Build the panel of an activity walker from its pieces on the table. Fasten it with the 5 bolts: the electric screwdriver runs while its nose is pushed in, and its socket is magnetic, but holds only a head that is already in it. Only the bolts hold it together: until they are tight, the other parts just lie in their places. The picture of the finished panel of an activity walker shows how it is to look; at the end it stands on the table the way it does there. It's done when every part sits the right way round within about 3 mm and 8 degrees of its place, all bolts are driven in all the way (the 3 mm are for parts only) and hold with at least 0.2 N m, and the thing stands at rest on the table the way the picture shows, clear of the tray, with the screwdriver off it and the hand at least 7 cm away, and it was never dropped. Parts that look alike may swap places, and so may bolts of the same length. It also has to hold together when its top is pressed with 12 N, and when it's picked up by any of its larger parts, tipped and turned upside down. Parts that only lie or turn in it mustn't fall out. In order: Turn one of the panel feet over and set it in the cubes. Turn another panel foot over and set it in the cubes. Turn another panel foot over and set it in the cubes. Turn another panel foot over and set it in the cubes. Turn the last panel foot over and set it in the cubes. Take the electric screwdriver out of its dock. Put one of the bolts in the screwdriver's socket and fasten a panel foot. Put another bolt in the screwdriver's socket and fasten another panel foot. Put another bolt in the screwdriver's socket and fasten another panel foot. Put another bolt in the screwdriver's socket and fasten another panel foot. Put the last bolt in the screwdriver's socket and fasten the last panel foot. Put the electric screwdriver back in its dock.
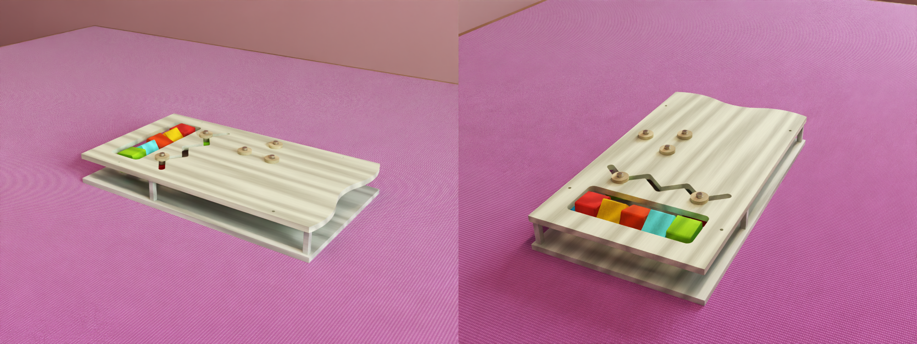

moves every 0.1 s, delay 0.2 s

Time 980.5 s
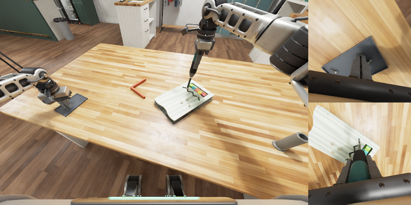C550 R550572371500600500517500598034e577525304 L380618339501600500405500470002e380546270 E500550

hold
hold
hold
hold
hold
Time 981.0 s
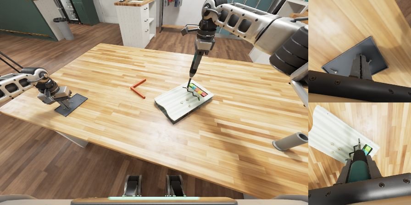C550 R550572371500600500517500598034e577525304 L380618339501600500405500470002e380546270 E500550

hold
L500499501
L500493500
R500506500 L501484501
L502472502
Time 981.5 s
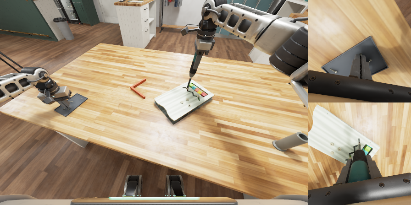C550 R550573371500600500517500598034e577525304 L380618339501600500405500470002e380546270 E500550

L507465503499499499500
R501506500 L519465501498496497500
L533473501496493495500
L546484504494490493500
R500506500 L554494506494489492500
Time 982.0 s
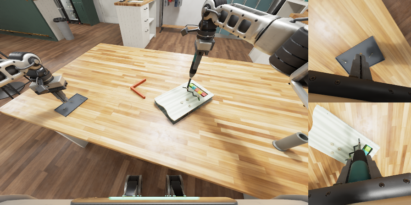C550 R550573371499600500517500598034e577525304 L388601340504600497407503464002e379541270 E500550

R500507500 L556499506494488492500
L555500504494488491500
L554500504494489491500
L553499504494489491500
L554499505494488492500
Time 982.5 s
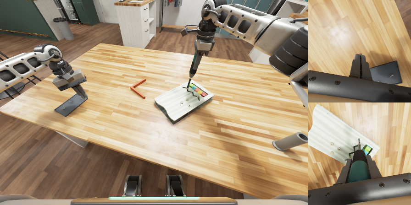C550 R550573371500600500516500599034e577525304 L414599342519598490416511446002e384543277 E500550

L553499507494488492500
L552500508494489491500
L551501508494489491500
L552501508494488492500
L554500508494488492500
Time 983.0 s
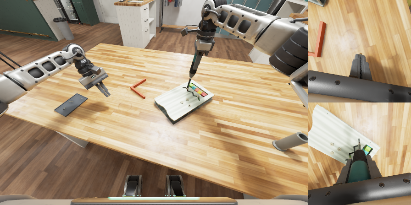C550 R550573371500600500517500599034e577525304 L445599346538591484433515427002e396549288 E500550

L554500508494489491500
L553500508494489491500
L554499507494488492500
L555499506495488492500
L554500505495488492500
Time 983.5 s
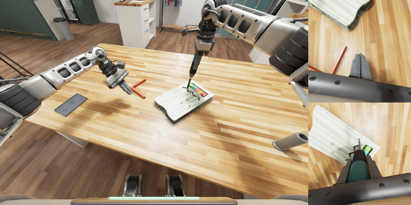C550 R550573371500600500517500598034e577525304 L474599349555582484453514413002e409554295 E500550

L552501505494488491500
L551500506494488491500
L551499508494489492500
L552497509494489492500
L552497509495488492500
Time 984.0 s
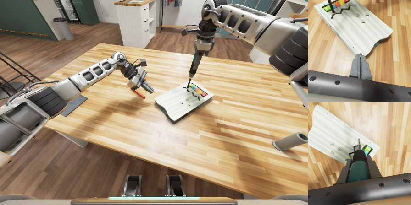C550 R550573371500600500517500598034e577525304 L502598352570571489475510404002e423559299 E500550

L552498509495488492500
L550502508495489492500
L545507507495490493500
L534513506496492495500
L518519504498495497500
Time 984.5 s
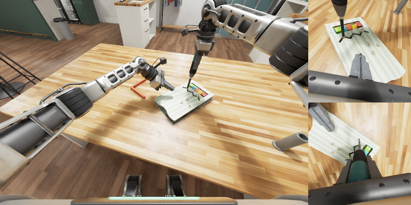C550 R550573371500600500517500598034e577525304 L529598356580559497496501400002e441562301 E500550

L505522501
L499517501
L499511501
L500509500
L500508500
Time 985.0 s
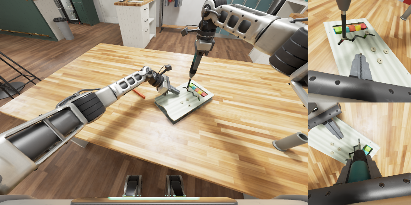C550 R550573371500600500517500598034e577525304 L534607357582557500500499400002e448564299 E500550

hold
hold
hold
hold
hold
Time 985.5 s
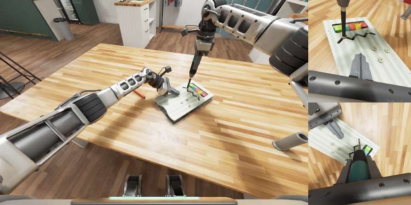C550 R550573371500600501517499598034e577525304 L534608357582557500500500400002e449565299 E500550

hold
hold
hold
hold
hold
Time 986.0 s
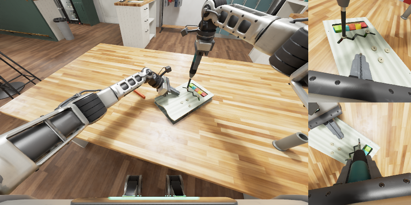C550 R550573371500600501517500598034e577525304 L534608357582557500500500400002e449565299 E500550

hold
R501507500
hold
hold
hold
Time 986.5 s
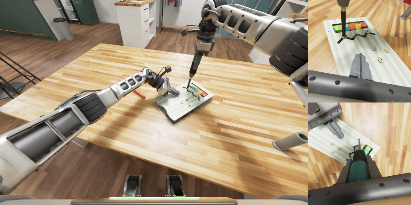C550 R550573371500600501517499598034e577525304 L534608357582557500500500400002e449565299 E500550

hold
hold
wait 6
R500505500
R500501500
R499497500
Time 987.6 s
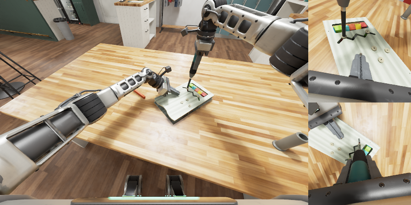C550 R550573371500600501517499598034e577525304 L534608357582557500500500400002e449565299 E500550

R499495500
R500489500
R500480500
R500471500 L499501499
R499468499 L499496499
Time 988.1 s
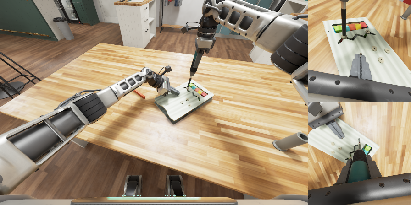C550 R550568371500600500517500598034e576522304 L534607357582557500500500400002e448565299 E500550

R489469495 L497488499500500500500
R474474490 L495481499501500497500
R461482489 L486480501500501490500
R456487489 L475482503499501482500
R452489487 L466482504500500477500
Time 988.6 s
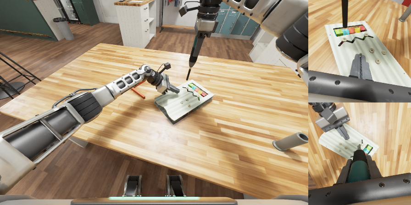C550 R540554367500600500517500598034e572516305 L531601357585552500500500400002e443565298 E500550

R451488485 L462481504500500475500
R453488486 L464482504500500476500
R459489489 L469486503500500479500
R470491492 L478490502500500484500
R481493495 L486493501500500490500
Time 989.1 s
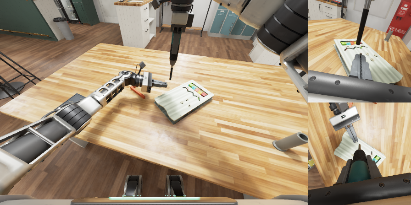C550 R516549361500600500517500599034e559512306 L513592359599513500500500400002e434574292 E500550

R491496498 L494496501500500495500
hold
hold
hold
hold
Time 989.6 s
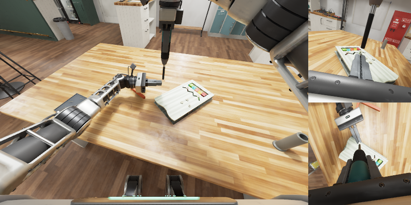C550 R510547359500600500517500599034e555511306 L509590360600503500500500400002e434574292 E500550

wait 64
L502498499
L505495499
L505494499
L504493499
L501494499
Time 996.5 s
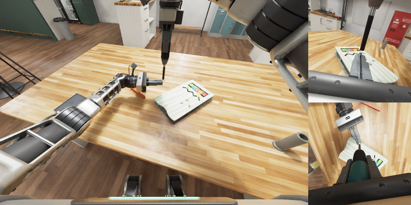C550 R510547359500600500517500599034e555511306 L510588359600503500500500400002e434574292 E500550

L500496500
L500496500
L500494501
L500493500
L501492500
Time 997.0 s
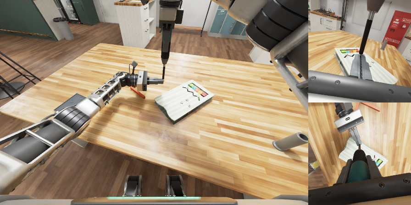C550 R510547359499600500517500599034e555511306 L511586359600504500500499400002e433574292 E500550

hold
hold
hold
L500500500
hold
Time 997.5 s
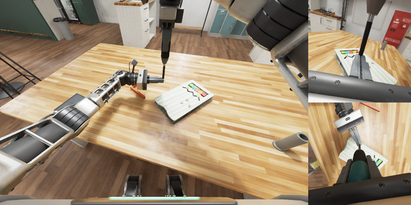C550 R510546359499600500517500599034e555511306 L511585359600504500500499400001e433574292 E500550

hold
hold
hold
hold
hold
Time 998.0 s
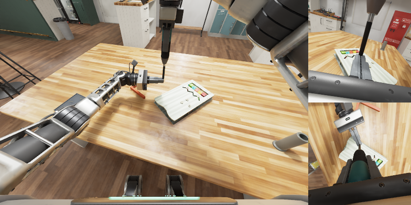C550 R510546359500600500517500599034e555511306 L511585359600504500500500400001e433574292 E500550

hold
hold
hold
hold
hold
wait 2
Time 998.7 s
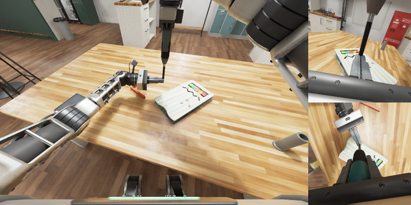C550 R510546359499600500517500599034e555511306 L511586359600504500500500400001e433574292 E500550

hold
hold
hold
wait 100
L501499500500500500514
L501499500500500500509
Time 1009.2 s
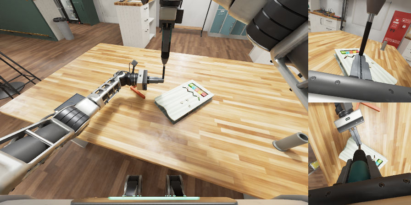C550 R510546359499600500517500599034e555511306 L511586359600504500500500400001e433574292 E500550

L500499499
hold
R500499499 L499502499
L499506499
L495508499
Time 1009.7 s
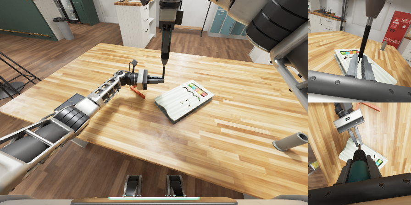C550 R510547359499600500517500599034e555511306 L511585359600504500500500400011e433574292 E500550

L484507499500500500500
R501497500 L471505500498499501500
R505499499 L461503499490497504500
R512501498 L455503498481494508500
R522504497 L455505497474492511500
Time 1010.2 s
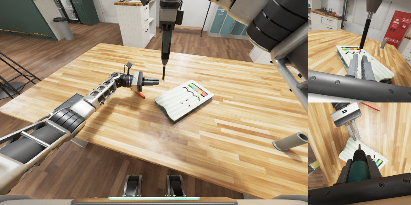C550 R511547359500600500517500599034e556511306 L500588359600506501502493400010e426575289 E500550

R530507496 L457506497469491513500
R535508495 L456505497467490514500
R537507494 L455505498466489515500
R536508494 L456505499467488514500
R536510495 L457505500468487514500
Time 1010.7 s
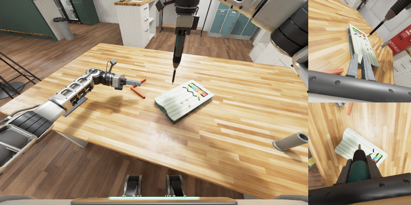C550 R527551357500600500517500598034e573515304 L476591358594533508526445421010e405568284 E500550

R536510496 L457505499468484514500
R536509495 L456504498469482514500
R536509495 L457505497471480513500
R536509496 L457506498472479513500
R535508496 L457505497474477513500
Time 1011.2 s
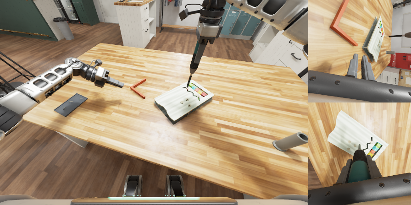C550 R546557354500600500517500599034e589519298 L453594357580560507560424474010e394556282 E500550

R531508496 L457504497475475514500
R523510497 L456504496476474514500
R514513498 L454504496478473514500
R507513499 L453504495480471514500
R503510499 L453504494482470514504
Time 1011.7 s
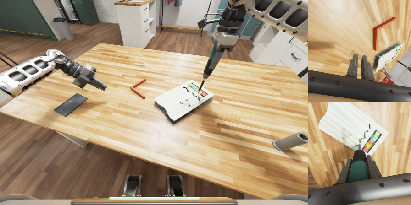C550 R561563353500600500517500598034e598523293 L429596355558581507574444538010e388547280 E500550

R501504499 L452504496484469513500
L451504497485468513500
L453504497487467514500
L455504498489467514500
L455503498491467514500
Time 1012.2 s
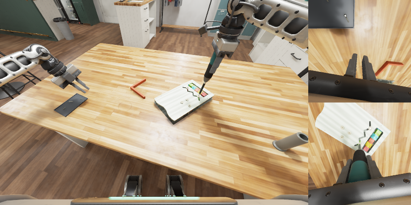C550 R561566353500600500517500598034e599524292 L403599353531595507546479586014e384542277 E500550

L455503497491467514500e500491503
Re500499500 L458506496492469513500
L465511496493474512500
L477520497496483508500
L487526498498491504500
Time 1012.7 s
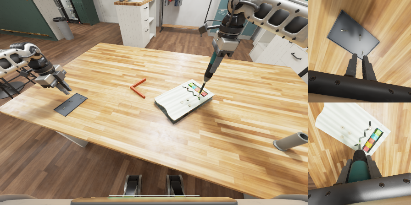C550 R561566353500600500517500599034e599524292 L382601352506600502497498600014e384538278 E500550

L494522500499497502500
L498515500
L500508500
hold
hold
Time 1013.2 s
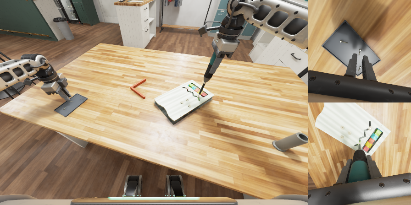C550 R561566353500600500517500598034e599524292 L377612351500600499485501599014e387542281 E500550

hold
hold
hold
hold
hold
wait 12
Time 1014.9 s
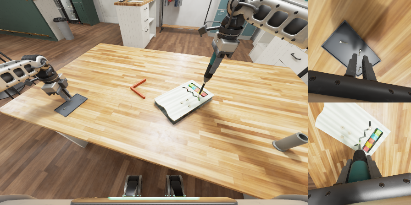C550 R561566353500600500517500598034e599524292 L377612351500600499485501599014e387542281 E500550

hold
hold
hold
hold
hold
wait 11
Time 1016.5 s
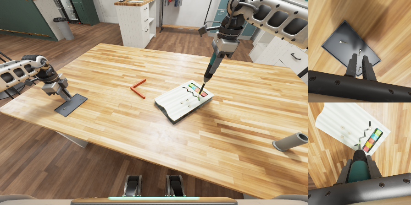C550 R561566353500600500517500598034e599524292 L377612351500600499485501599014e387542281 E500550

hold
hold
hold
hold
hold
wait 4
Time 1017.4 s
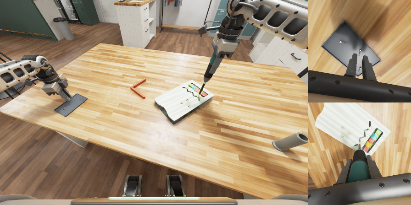C550 R561566353500600500517500598034e599524292 L377612351500600499485501599014e387542281 E500550

hold
hold
hold
hold
hold
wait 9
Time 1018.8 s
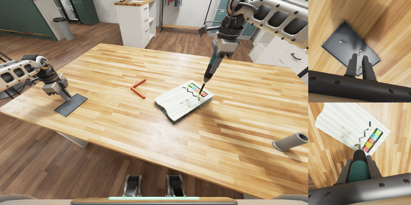C550 R561566353500600500517500598034e599524292 L377612351500600499485501599014e387542281 E500550

hold
hold
hold
hold
hold
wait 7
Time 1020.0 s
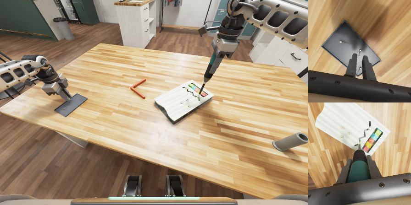C550 R561566353500600500517500598034e599524292 L377612351500600499485501599014e387542281 E500550

hold
hold
hold
hold
hold
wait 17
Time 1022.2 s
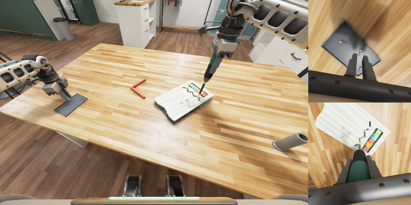C550 R561566353500600500517500598034e599524292 L377612351500600499485501599014e387542281 E500550

hold
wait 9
L500502500500499500497
L500506500500499500507
L501510501
L501511501
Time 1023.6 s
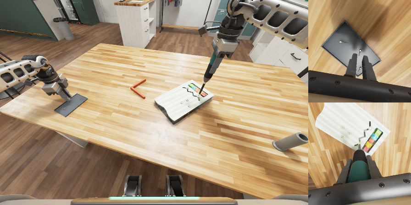C550 R561566353500600500517500598034e599524292 L377612351500600499485501599011e387542281 E500550

L501511501
L501510501
L501508500500499500503
L500505500
L500502500500500500496
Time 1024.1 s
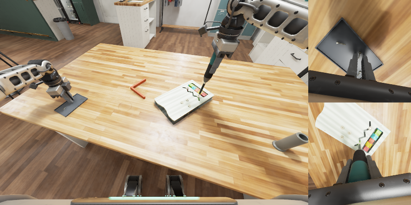C550 R561566353500600500517500598034e599524292 L378618352500600499484501599014e390545283 E500550

hold
hold
L500502500500500500490
hold
hold
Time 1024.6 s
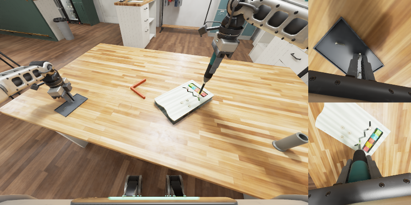C550 R561566353500600500517500598034e599524292 L378619352500600500484500599002e390545283 E500550

hold
hold
hold
hold
hold
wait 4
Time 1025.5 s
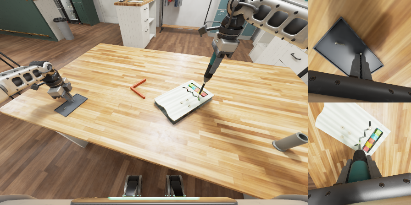C550 R561566353500600500517500598034e599524292 L378619352500600500484500599002e390545283 E500550

hold
hold
hold
hold
hold
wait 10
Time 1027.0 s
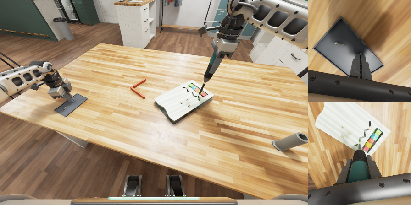C550 R561566353500600500517500598034e599524292 L378619352500600500484500599002e390545283 E500550

hold
hold
hold
hold
hold
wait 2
